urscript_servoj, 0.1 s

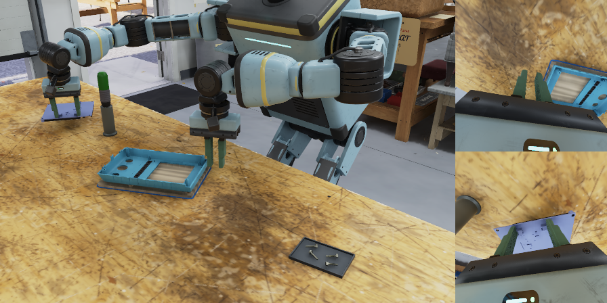R joints 110 58 -85 66 77 -93 131, 553 -542 69, -12 -18 -98, 84 -54 0, 60. L joints 123 32 -97 103 -89 84 102, 501 126 105, 0 0 -100, 52 -85 0, 17. Torso joints 362. Base. Camera 1156 832 597, -63 -64 -44, -71 71 -1
servoj([1.9247, 1.0149, -1.4760, 1.1597, 1.3507, -1.6260, 2.2861]) # right
rq_move(117) # right
servoj([2.1521, 0.5576, -1.7001, 1.7911, -1.5513, 1.4641, 1.7747]) # left
rq_move(215) # left
set_torso([0.362])
set_base([0.000, 0.000, 0.0000])

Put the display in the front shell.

servoj([1.9299, 1.0032, -1.4780, 1.1713, 1.3413, -1.6349, 2.2690]) # right
rq_move(141) # right
servoj([2.1503, 0.5817, -1.7014, 1.8014, -1.5545, 1.4628, 1.8046]) # left
